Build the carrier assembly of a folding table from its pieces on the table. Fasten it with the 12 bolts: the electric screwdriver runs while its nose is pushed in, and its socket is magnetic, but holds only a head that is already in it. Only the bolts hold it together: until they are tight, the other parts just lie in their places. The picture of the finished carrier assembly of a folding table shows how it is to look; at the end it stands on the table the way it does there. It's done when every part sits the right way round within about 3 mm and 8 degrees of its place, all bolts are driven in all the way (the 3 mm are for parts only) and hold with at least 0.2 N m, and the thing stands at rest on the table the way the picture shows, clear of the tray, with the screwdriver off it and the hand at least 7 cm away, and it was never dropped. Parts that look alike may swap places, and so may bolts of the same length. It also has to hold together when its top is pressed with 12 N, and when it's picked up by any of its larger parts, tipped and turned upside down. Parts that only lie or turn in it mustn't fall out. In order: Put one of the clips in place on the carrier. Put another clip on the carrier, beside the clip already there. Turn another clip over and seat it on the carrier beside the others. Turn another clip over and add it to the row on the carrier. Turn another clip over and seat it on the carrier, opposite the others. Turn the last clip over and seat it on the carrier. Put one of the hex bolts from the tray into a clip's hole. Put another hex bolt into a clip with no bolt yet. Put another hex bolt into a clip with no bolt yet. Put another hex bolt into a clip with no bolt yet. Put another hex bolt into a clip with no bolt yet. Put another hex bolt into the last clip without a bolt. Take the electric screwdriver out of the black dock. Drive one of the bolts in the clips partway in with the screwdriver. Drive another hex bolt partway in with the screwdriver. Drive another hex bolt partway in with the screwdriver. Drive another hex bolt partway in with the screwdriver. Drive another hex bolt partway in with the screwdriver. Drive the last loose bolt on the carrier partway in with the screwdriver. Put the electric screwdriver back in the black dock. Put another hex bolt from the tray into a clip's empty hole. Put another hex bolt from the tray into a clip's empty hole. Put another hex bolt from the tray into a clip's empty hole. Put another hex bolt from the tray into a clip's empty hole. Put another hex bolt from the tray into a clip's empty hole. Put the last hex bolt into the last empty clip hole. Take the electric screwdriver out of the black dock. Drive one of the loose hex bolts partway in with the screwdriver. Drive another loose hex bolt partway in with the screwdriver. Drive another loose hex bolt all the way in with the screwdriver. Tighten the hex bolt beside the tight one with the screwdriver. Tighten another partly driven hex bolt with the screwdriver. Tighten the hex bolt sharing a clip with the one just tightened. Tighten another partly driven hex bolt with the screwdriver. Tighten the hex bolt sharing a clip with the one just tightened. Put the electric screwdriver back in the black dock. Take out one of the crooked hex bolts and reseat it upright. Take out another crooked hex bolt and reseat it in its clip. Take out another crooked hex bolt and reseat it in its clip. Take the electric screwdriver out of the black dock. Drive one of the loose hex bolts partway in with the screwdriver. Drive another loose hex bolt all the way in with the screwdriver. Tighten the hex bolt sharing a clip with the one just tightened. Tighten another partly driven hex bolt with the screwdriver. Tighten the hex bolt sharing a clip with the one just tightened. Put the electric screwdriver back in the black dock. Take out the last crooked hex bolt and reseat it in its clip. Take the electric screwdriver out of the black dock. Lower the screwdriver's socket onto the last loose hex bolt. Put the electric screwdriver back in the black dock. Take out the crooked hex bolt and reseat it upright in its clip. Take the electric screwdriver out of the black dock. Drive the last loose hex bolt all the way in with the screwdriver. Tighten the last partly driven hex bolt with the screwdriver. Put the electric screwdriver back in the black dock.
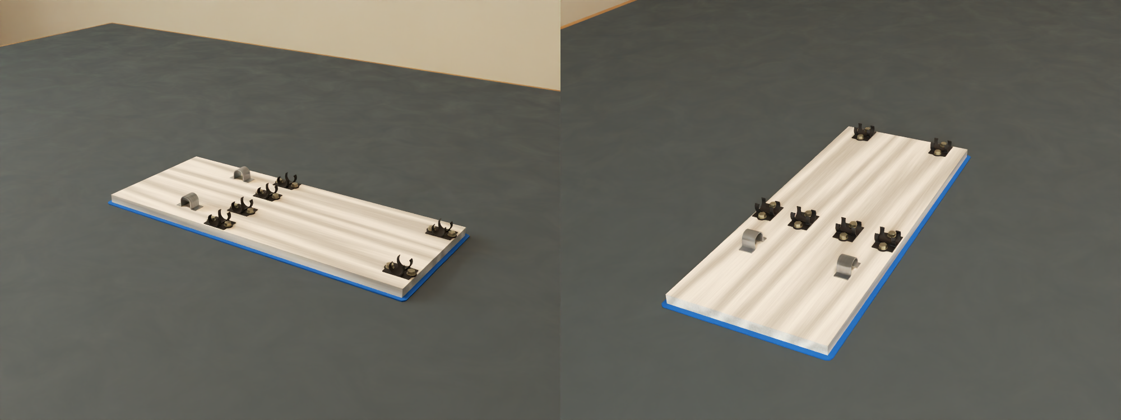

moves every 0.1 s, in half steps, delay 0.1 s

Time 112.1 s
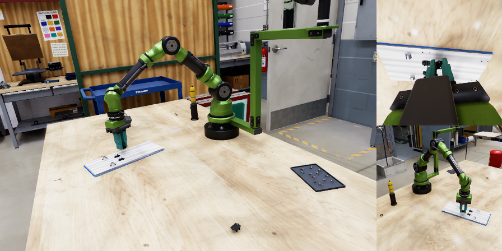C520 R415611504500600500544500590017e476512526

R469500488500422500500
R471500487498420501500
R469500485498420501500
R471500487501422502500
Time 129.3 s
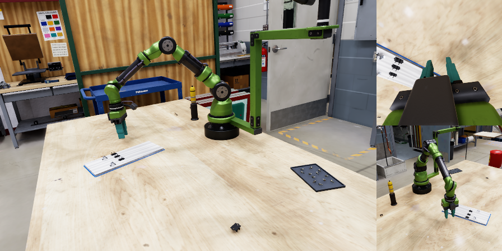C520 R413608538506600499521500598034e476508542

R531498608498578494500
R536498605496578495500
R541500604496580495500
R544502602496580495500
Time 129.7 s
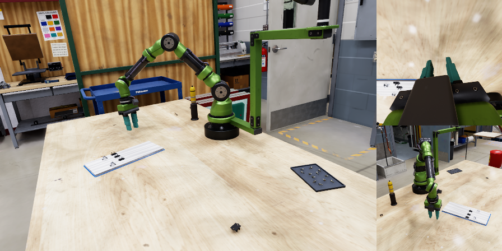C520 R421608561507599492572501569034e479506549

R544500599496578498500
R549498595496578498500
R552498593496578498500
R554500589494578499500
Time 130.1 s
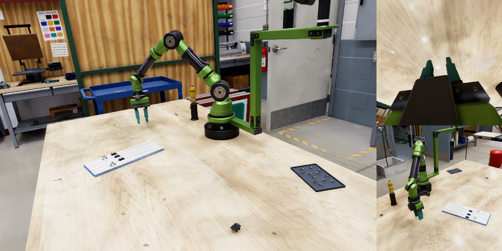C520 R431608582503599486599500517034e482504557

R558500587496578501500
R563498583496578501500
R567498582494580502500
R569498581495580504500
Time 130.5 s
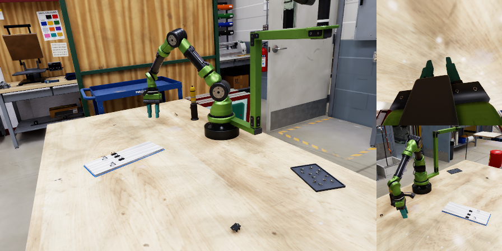C520 R444607601493598483591500459034e486503563

R567498580497578502500
R568498577497578502500
R569500576498578504500
R570500573498578504500
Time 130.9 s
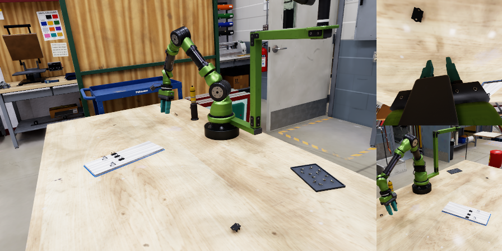C520 R459607618481598488553500415034e490502568

R566500568499574506500e502506516
R557500555501560504500
R542504541501546502500
R526514526500528500500e485514511
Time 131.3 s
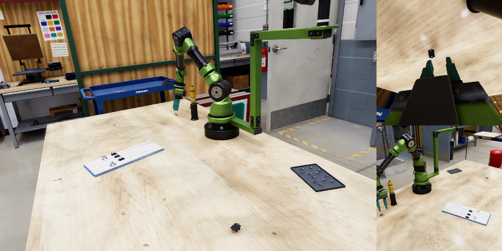C520 R472607631474597499506500400034e491503571

R513524511500512500500e476520508
R501522502
R500516500
hold
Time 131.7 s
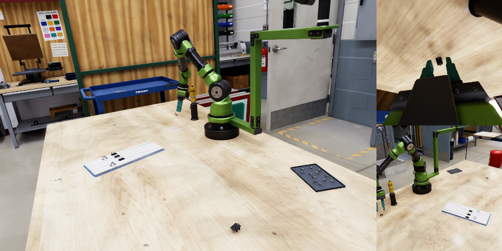C520 R474611634474597501497500400034e487506573

hold
hold
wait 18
R498500501499500498500
R497500500500498493500
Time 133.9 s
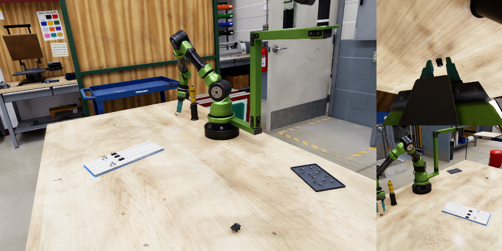C520 R474612634475597501497500400034e487507573

R497502500499496486500
R496502501499496478500
R494502502501494470500
R493502500501492467500
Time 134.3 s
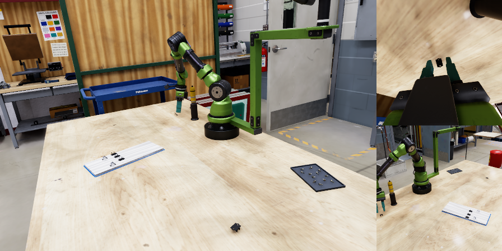C520 R473612634487599500500500400034e481510570

R493502500501492464500
R491502501502492462500
R491502501502492462500
R491504501503492463500
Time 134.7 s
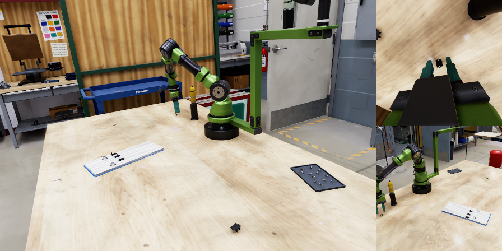C520 R472612634514599501506500400034e471519565

R491504501504492465500
R490502500503492466500
R491502501504494468500
R493504500503494473500
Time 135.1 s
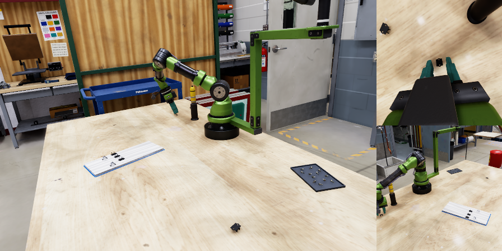C520 R470613634539592504511500401034e463529562

R494506499502496482500
R497508500500498490500
R498514501
R500518500
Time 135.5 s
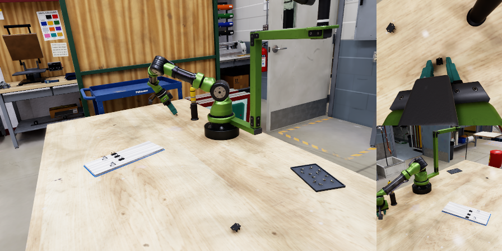C520 R469614634550587507514500401034e460534562

R500516500
R500510500
R500506500
hold
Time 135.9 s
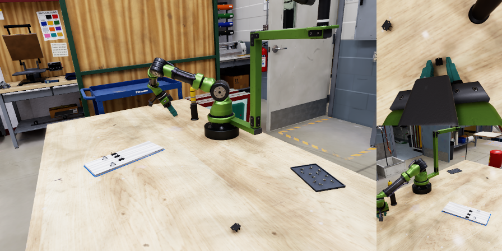C520 R469617634549587506514499401034e460535562

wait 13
R500502500500500500494
hold
hold
hold
R502502499500500500494
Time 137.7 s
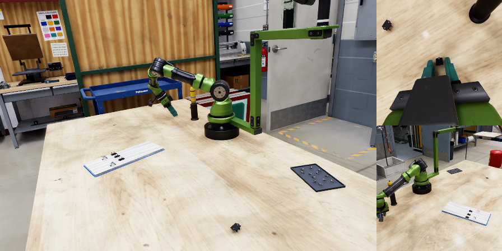C520 R469617634549587507514500401028e460535562

hold
R502502499500500500494
hold
R500502500500500500494
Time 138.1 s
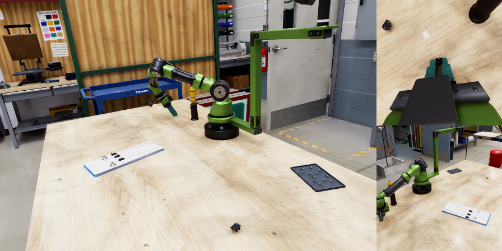C520 R469617634549587507514500401017e460535562

hold
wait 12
R500496500
R500486500
R499466498
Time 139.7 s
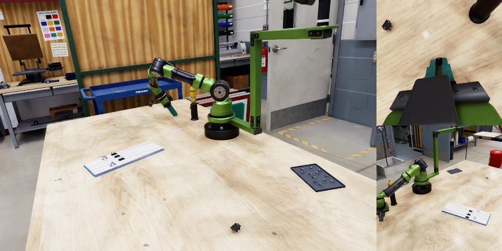C520 R469617634549587507514500401017e460534562

R495456494500498503500
R486460481497494507500
R475472466496490515500
R459486443495484524500
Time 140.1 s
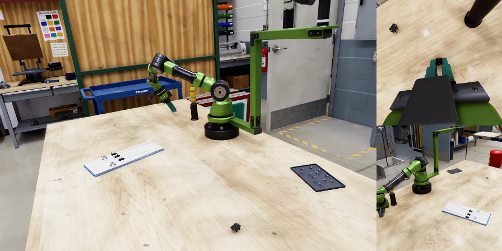C520 R467608631546589508517500401017e463527557

R446494425492478533500
R440498413490474537500
R439498409487472539500
R440496407484472539500
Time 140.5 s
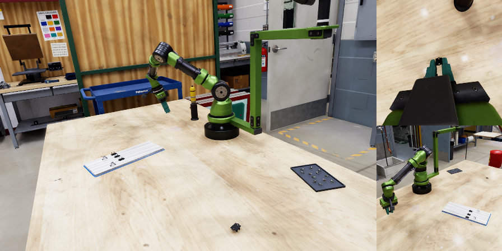C520 R457607617525596508531500405017e469516549

R445496407483472537500
R446496405481472536500
R449498406479472535500
R454498405476474535500
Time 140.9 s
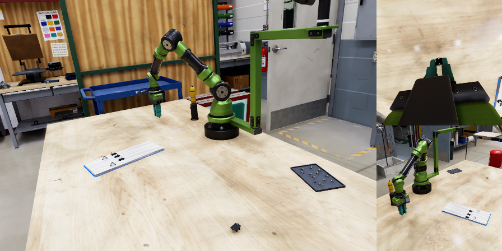C520 R443606595493600496553500415017e483502545

R458498404475474533500
R463496401472472533500
R467496400471472531500
R470496401469472529500
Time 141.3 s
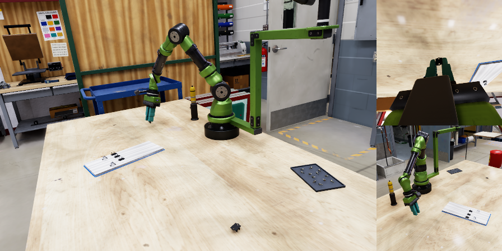C520 R434606574473593474569500427017e489499548

R475498400468472528500
R478500398466472525500
R481500398465472523500
R485500397465472523500
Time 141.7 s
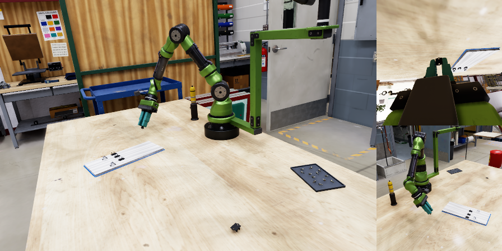C520 R429606552464577447582499443017e486501552

R487500396464472521500
R487500396462472520500
R487500396463472517500
R489500399463474514500
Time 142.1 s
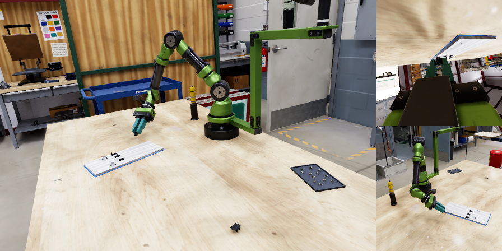C520 R426606530467554422592500461017e477509556

R492502407464476511500
R494506427471482508500
R498514452481488504500
R500524476491492501500
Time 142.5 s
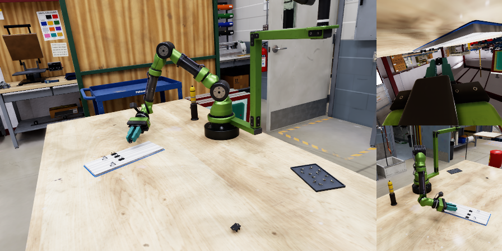C520 R424607512478532408597500476017e468519558

R500530493
R500524500
R500514500
hold
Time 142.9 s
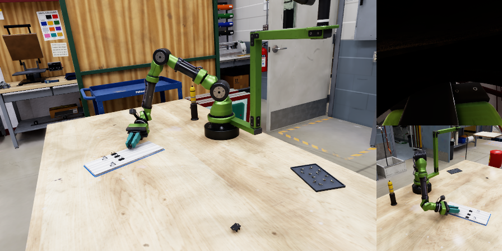C520 R424612510480529407598499479017e466523558

hold
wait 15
R501502502
R501504502
R500506500498500501500
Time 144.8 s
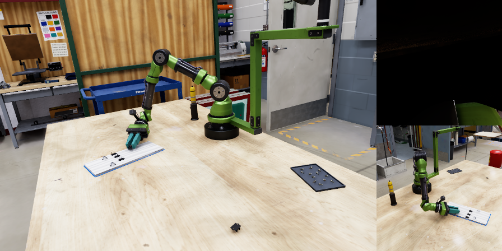C520 R424612510480530407598499479017e465523558

R500506500
hold
hold
hold
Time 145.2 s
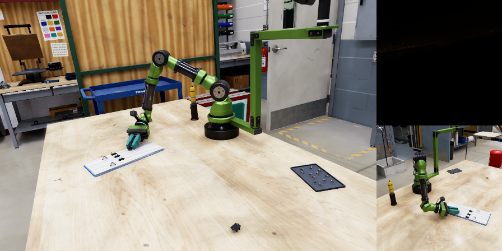C520 R424613510480529406598500479017e465524559

hold
hold
hold
hold
R500500500500500500517
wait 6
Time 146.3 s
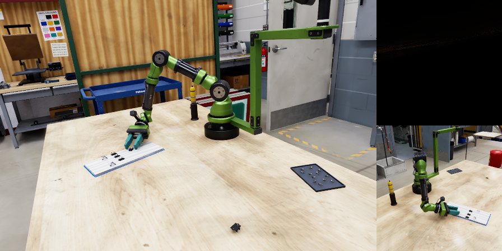C520 R424613510480529406598500479034e465524559

R500496500
R500488500
R500476500
R500468500503500500500
R501472502510500497500
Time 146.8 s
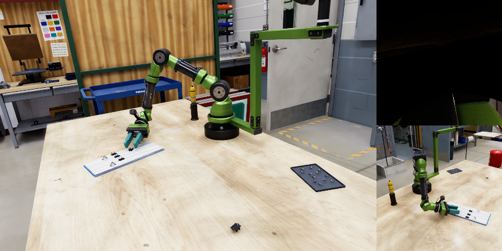C520 R424610510480529407598500479034e467520558

R501482502521500495500
R501496502537500490500
R501506502553500489500
R501510504562500487500
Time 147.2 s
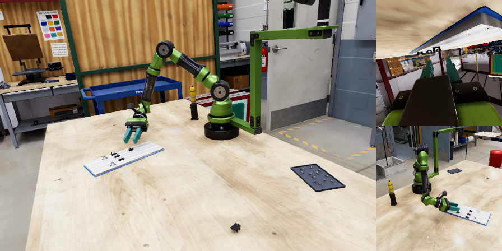C520 R425607510482549415598499479034e475510548

R501512504567500486500
R501510504570500484500
R501510504570500484500
R498510504568502485500
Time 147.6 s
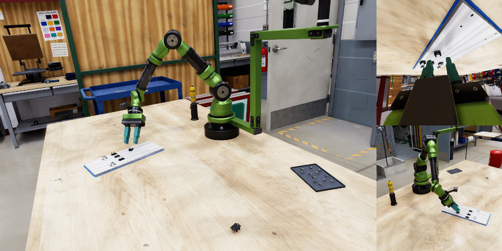C520 R425609511490585449598500479034e484503531

R498508504567502486500
R500506503556502489500
R501506502543502491500
R501506502527500493500
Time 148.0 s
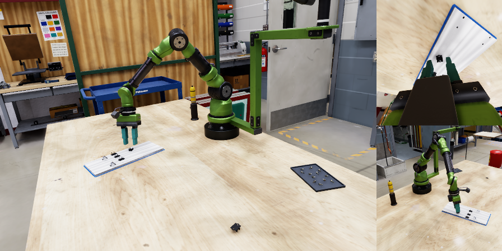C520 R425611512497600490598500478034e488507514

R500504500515500497500
hold
hold
hold
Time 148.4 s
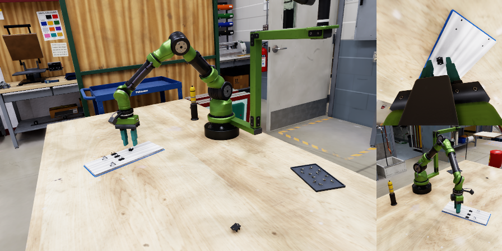C520 R425611512500600500598500478034e488508511

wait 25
R500502500
R500504500
R502508499
R502514499
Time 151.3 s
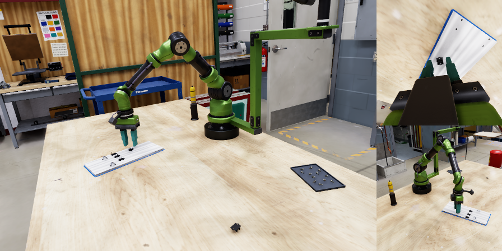C520 R425612512500600500598500478034e488509510

R502518499
R500518500
R500514500499502498500
R500510500
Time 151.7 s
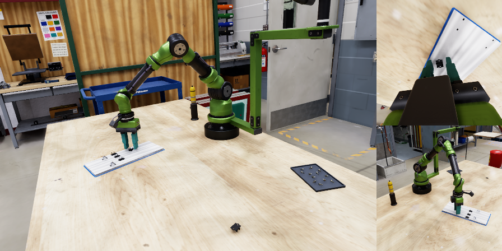C520 R425616512500600500598500478034e486510510

R500508500500500500500
hold
R500502500
hold
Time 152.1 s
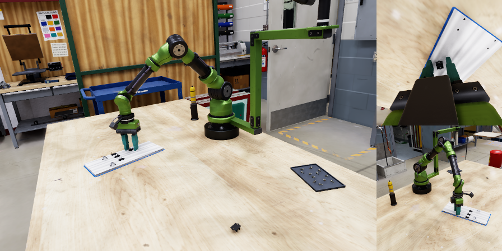C520 R425617512500600500598500478034e486511510

R500502500
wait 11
R500502500500500500494
hold
hold
hold
hold
R500502500500500500494
hold
